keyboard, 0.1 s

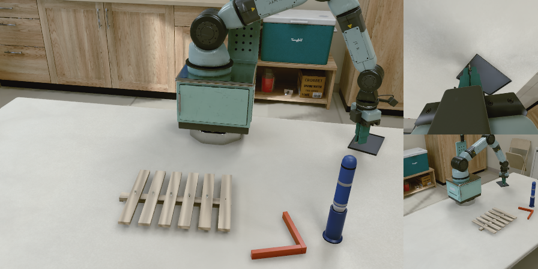R 552 639 1166, 8 100 2, -27 0 96, 6. Camera 682, 1 47 88, 100 -1 0

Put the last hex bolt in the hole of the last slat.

> a9 r4 s20 i1 l2 x6
